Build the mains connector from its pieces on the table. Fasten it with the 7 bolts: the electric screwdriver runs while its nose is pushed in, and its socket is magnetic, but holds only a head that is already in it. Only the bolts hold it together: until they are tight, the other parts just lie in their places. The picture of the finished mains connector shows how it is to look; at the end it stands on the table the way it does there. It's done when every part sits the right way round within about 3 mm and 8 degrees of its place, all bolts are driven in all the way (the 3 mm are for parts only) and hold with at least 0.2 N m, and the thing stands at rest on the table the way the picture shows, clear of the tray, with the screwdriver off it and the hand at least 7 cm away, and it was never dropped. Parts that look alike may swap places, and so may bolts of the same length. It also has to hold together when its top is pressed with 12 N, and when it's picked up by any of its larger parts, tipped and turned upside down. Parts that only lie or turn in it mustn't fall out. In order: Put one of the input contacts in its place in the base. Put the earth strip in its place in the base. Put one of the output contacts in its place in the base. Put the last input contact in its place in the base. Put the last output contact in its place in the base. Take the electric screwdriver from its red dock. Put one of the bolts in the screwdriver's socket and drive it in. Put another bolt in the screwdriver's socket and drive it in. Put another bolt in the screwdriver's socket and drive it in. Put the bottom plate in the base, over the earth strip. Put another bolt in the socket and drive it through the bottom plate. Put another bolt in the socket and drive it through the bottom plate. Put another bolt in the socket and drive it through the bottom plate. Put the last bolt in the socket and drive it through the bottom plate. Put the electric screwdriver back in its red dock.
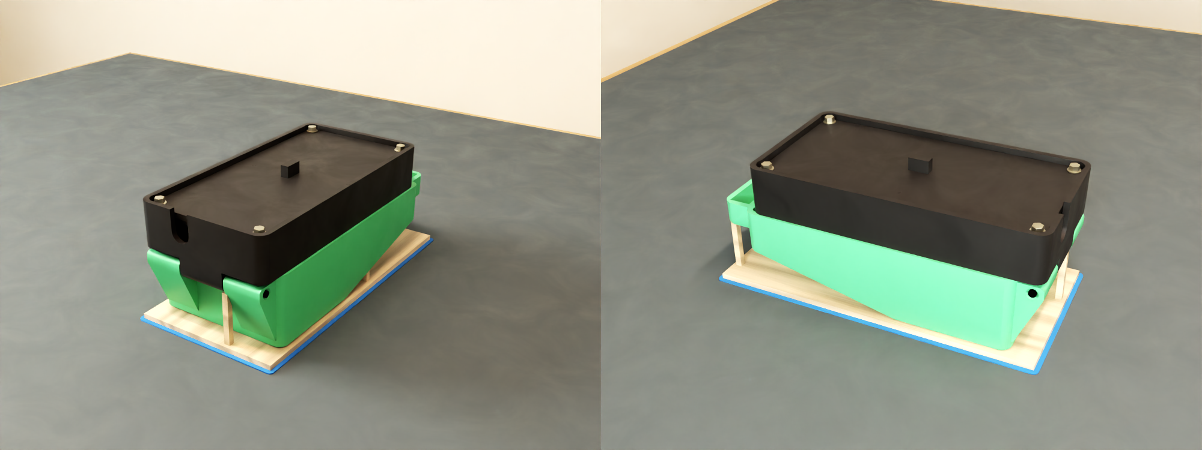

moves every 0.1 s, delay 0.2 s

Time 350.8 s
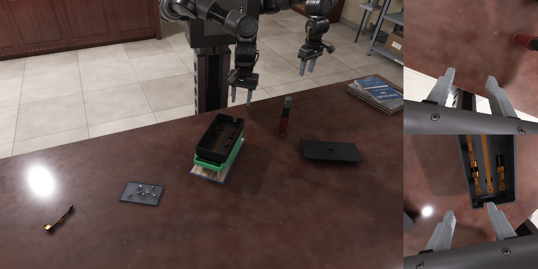C540 R546672503500600501406500534050e497585541 L626672567500600500418500443050e666583608

R517500504500497500500 L509500512500497500500 B496500542
R516500504500497500500 L508499512500497500500 B496500548
R515500504500497500500 L508499512500497500500 B495500553
R515499505500497500500 L507500512500497500500 B495500558
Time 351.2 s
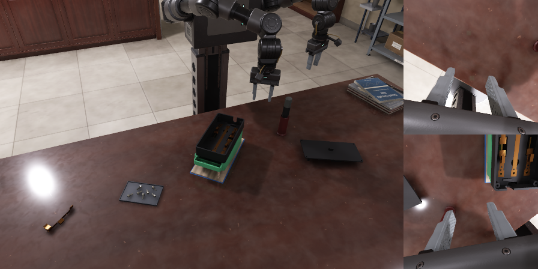C540 R570672510500600501402500519050e517586544 L638672585500600500428500430050e673584632

R513499506500497500500 L506500512500497500500 B494500562
R512500506 L505500511500497500500 B494500568
R511499506500498499500 L504499511500498500500 B493500573
R511499507500497500500 L503499511500498500500 B493500576
